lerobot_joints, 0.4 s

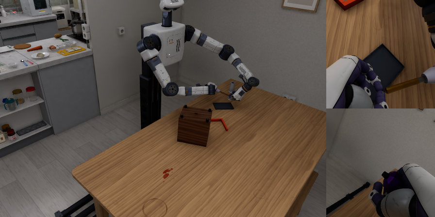R joints 33 -5 -69 66 95 -58 -69, 301 252 64, -37 37 -85, -28 83 48, 0, tips 35 64 103, 20 37 68, 6 36 68, -9 32 64, -21 30 62. L joints 65 32 -92 44 114 -93 -45, 480 284 75, -78 19 -59, -16 86 49, 0, tips 18 -40 106, 19 -53 107, 7 -45 63, -10 -43 56, -22 -42 51. Torso joints 761. Base. Camera 1310 -1392 1065, -57 63 -53, 73 69 2
{"right_j1.pos": 33.2, "right_j2.pos": -4.9, "right_j3.pos": -68.6, "right_j4.pos": 66.2, "right_j5.pos": 95.4, "right_j6.pos": -58.4, "right_j7.pos": -69.3, "right_grip.pos": 0, "right_thumb_x.pos": 34.9, "right_thumb_y.pos": 63.9, "right_thumb_z.pos": 102.7, "right_index_x.pos": 20.2, "right_index_y.pos": 37.4, "right_index_z.pos": 68.1, "right_middle_x.pos": 5.6, "right_middle_y.pos": 35.9, "right_middle_z.pos": 68.0, "right_ring_x.pos": -9.1, "right_ring_y.pos": 31.7, "right_ring_z.pos": 64.2, "right_little_x.pos": -21.4, "right_little_y.pos": 30.0, "right_little_z.pos": 62.2, "left_j1.pos": 64.9, "left_j2.pos": 32.1, "left_j3.pos": -92.0, "left_j4.pos": 43.9, "left_j5.pos": 114.2, "left_j6.pos": -92.8, "left_j7.pos": -45.3, "left_grip.pos": 0, "left_thumb_x.pos": 17.7, "left_thumb_y.pos": -40.3, "left_thumb_z.pos": 105.8, "left_index_x.pos": 19.2, "left_index_y.pos": -53.2, "left_index_z.pos": 107.1, "left_middle_x.pos": 6.6, "left_middle_y.pos": -44.9, "left_middle_z.pos": 62.7, "left_ring_x.pos": -9.8, "left_ring_y.pos": -43.0, "left_ring_z.pos": 55.9, "left_little_x.pos": -21.6, "left_little_y.pos": -41.9, "left_little_z.pos": 51.0, "t1.pos": 760.9, "forward.pos": 0.0, "left.pos": 0.0, "turn_left.pos": 0.0}

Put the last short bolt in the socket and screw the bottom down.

{"right_j1.pos": 33.3, "right_j2.pos": -4.8, "right_j3.pos": -68.7, "right_j4.pos": 66.5, "right_j5.pos": 95.2, "right_j6.pos": -58.4, "right_j7.pos": -69.1, "right_grip.pos": 0, "right_thumb_x.pos": 33.9, "right_thumb_y.pos": 65.9, "right_thumb_z.pos": 101.7, "right_index_x.pos": 21.6, "right_index_y.pos": 46.5, "right_index_z.pos": 57.2, "right_middle_x.pos": 5.5, "right_middle_y.pos": 45.0, "right_middle_z.pos": 57.2, "right_ring_x.pos": -11.1, "right_ring_y.pos": 42.9, "right_ring_z.pos": 51.5, "right_little_x.pos": -21.5, "right_little_y.pos": 38.9, "right_little_z.pos": 46.2, "left_j1.pos": 65.0, "left_j2.pos": 33.6, "left_j3.pos": -92.1, "left_j4.pos": 47.1, "left_j5.pos": 113.2, "left_j6.pos": -91.2, "left_j7.pos": -44.8, "left_grip.pos": 0, "left_thumb_x.pos": 17.9, "left_thumb_y.pos": -42.4, "left_thumb_z.pos": 105.7, "left_index_x.pos": 20.3, "left_index_y.pos": -49.6, "left_index_z.pos": 105.0, "left_middle_x.pos": 6.6, "left_middle_y.pos": -44.6, "left_middle_z.pos": 63.3, "left_ring_x.pos": -9.9, "left_ring_y.pos": -42.4, "left_ring_z.pos": 56.1, "left_little_x.pos": -21.5, "left_little_y.pos": -41.3, "left_little_z.pos": 51.9, "t1.pos": 761.0, "forward.pos": 0.0, "left.pos": -0.1, "turn_left.pos": 0.0}
